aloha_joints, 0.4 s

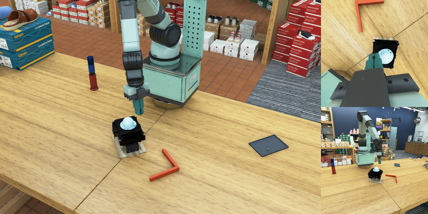R joints 16 32 32 123 -23 27 -31, 401 63 198, 5 11 -99, 89 -45 0, 6. Camera 1320 669 973, -72 -40 -57, -48 88 0
[0.278, 0.556, 0.552, 2.143, -0.407, 0.471, -0.549, 0.06]

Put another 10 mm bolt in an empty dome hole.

[0.740, 0.714, 0.778, 2.121, -0.414, 0.452, -1.062, 0.00]
